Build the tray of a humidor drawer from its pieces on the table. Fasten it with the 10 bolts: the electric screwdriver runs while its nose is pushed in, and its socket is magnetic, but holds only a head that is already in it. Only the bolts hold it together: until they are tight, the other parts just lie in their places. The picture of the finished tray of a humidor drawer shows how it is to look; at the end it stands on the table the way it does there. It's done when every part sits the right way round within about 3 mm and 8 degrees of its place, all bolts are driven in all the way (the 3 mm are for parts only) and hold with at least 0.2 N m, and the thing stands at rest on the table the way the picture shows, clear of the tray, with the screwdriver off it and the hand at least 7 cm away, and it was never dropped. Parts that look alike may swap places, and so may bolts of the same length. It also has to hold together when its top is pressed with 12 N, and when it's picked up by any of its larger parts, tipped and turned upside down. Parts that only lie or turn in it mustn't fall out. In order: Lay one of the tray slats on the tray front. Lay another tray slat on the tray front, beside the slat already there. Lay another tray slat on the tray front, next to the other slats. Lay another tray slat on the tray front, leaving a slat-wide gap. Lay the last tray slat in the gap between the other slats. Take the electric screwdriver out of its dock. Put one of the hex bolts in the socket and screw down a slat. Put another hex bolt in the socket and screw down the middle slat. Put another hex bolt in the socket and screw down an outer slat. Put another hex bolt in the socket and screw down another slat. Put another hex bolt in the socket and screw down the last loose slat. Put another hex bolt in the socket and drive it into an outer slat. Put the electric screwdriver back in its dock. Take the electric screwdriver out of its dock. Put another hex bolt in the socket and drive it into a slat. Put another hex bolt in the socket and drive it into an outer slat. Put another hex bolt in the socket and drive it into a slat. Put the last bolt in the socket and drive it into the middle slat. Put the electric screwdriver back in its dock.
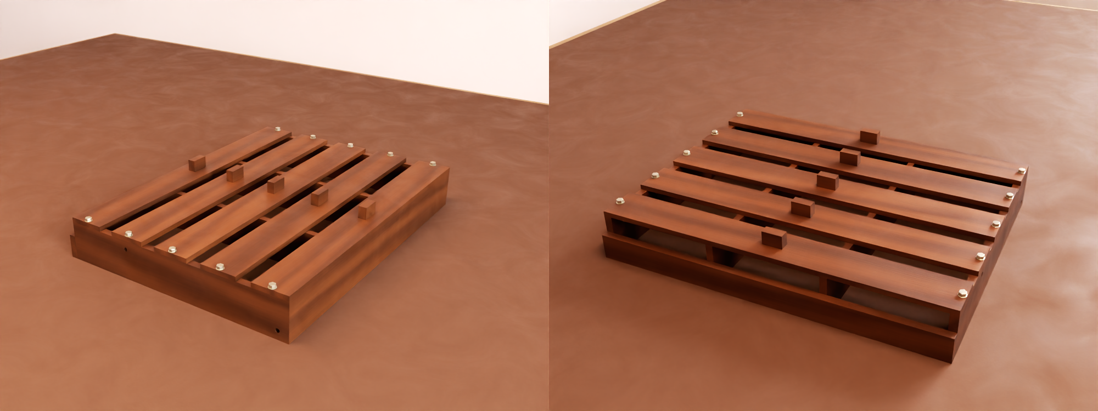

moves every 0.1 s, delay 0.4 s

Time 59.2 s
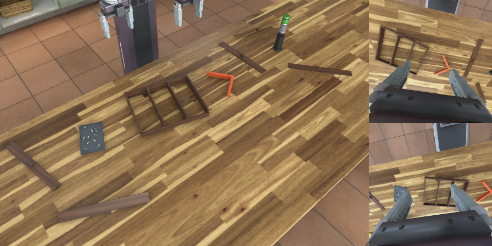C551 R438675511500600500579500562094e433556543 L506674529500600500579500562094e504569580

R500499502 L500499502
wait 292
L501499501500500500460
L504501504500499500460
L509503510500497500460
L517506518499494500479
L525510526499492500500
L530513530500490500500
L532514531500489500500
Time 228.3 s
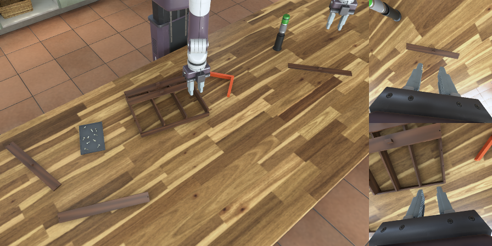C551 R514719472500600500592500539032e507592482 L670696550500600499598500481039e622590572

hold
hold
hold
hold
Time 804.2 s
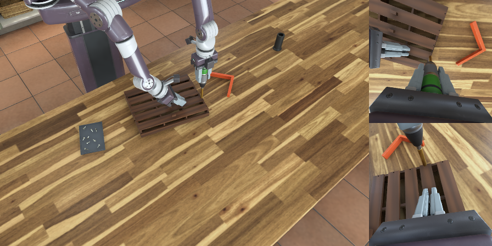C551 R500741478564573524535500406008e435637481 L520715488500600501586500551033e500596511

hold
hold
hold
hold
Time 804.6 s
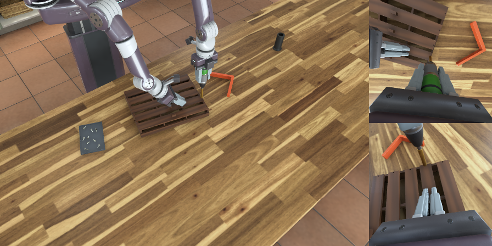C551 R500741478564573524535500406008e435637481 L520716488500600502586499551033e500596511

L498502500
hold
hold
hold
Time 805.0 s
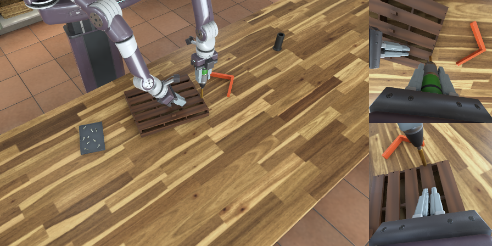C551 R500741478564573524535500406008e435637481 L520716488500600502586499551033e500596511

hold
L498502501
hold
hold
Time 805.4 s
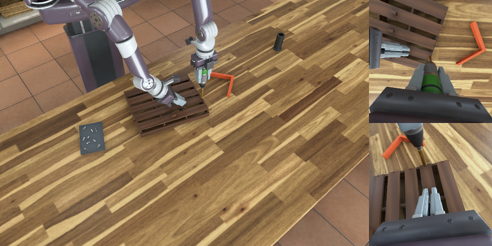C551 R500741478564574524535500406008e435637481 L520716487500600502586499551033e500596510

hold
hold
L499502500
hold
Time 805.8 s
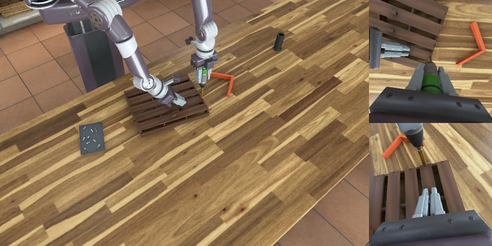C551 R500741478564574524535500406008e435637481 L520716488500600501586499551034e500596511

hold
hold
hold
L499500501
L499499500
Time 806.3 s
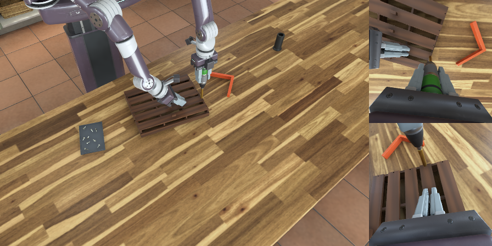C551 R500741478564574524535500406008e435637481 L520716488500600502586499551034e500596511

L498499500
L498499500
hold
hold
